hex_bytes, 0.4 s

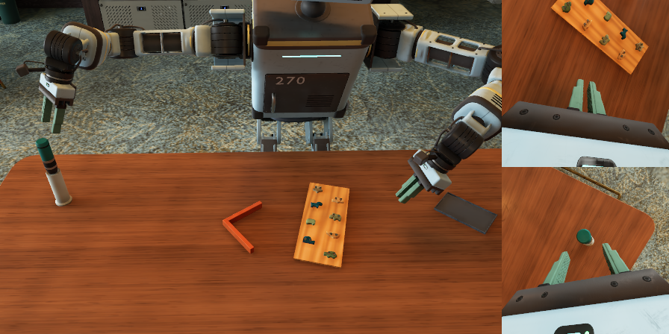R -539 631 975, -32 91 -28, -66 0 75, 62. L 403 780 844, -50 87 -1, -17 -8 98, 10. Base. Camera 893, 0 63 78, 100 0 0

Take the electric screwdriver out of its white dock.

8078059158008008006FF800800800800800800E91800800800
